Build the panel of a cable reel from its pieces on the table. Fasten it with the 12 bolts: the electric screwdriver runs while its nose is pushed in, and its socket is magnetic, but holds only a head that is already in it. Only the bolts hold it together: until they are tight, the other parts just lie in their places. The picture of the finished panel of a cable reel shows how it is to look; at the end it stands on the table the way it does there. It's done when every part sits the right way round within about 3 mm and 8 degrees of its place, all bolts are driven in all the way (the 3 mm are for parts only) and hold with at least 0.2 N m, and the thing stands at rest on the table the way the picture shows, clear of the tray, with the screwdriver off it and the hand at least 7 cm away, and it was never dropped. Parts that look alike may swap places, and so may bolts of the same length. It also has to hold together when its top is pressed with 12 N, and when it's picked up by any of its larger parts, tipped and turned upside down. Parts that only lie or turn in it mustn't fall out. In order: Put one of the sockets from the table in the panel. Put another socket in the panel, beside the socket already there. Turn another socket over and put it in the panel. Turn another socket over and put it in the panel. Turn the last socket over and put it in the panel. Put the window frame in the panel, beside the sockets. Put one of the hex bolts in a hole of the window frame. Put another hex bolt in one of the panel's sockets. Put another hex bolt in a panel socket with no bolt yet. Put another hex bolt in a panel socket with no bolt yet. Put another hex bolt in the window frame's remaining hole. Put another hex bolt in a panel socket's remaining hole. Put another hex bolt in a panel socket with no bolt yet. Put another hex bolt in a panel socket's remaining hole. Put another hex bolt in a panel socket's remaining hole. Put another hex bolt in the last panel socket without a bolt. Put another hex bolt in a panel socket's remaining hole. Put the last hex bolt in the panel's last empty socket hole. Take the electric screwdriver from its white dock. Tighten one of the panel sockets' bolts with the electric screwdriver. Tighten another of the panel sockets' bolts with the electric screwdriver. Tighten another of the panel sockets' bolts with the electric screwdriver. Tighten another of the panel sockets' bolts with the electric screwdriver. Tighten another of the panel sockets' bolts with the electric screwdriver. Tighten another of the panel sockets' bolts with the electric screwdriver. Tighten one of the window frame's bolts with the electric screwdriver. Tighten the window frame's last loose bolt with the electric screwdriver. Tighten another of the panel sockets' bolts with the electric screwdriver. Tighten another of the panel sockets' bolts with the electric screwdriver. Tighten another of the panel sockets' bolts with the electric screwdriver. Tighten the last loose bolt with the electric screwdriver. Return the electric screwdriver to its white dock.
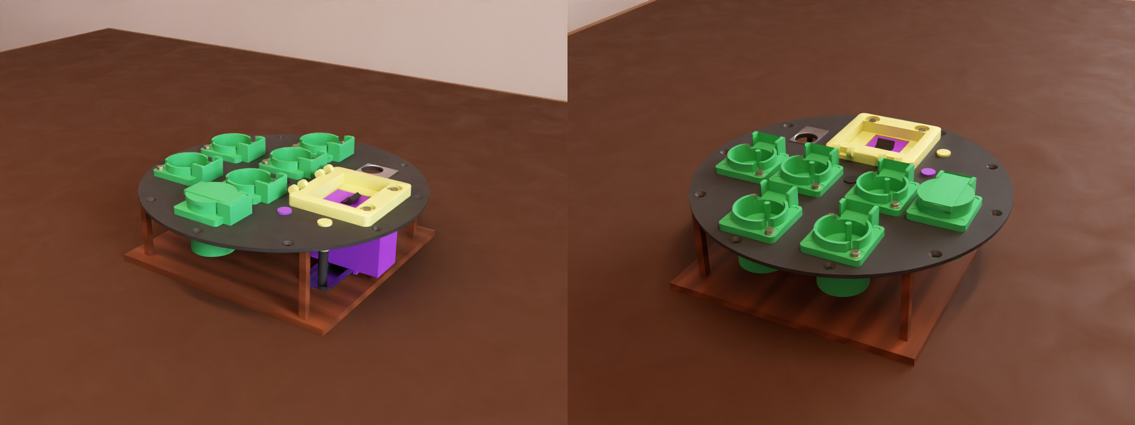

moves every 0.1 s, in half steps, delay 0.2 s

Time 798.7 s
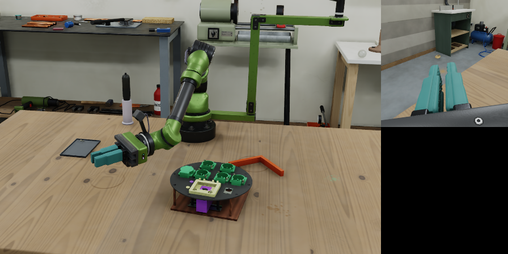C521 R434631530419507442442483579010e506581621

R412520558510500480500
R421522565510502480500
R429524572511504478500
R434524576509504478500
R437526581507506477500
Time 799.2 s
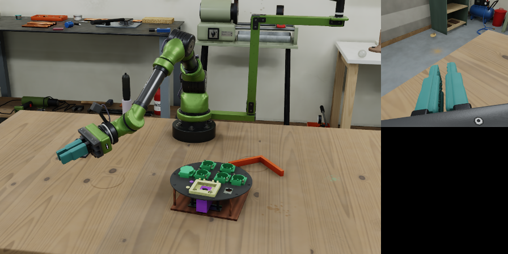C521 R410636544422527443439485577010e490573627

R439524586508508475500
R446522590508508475500
R455522595506508475500
R463524595506510475500
R469524599506512475500
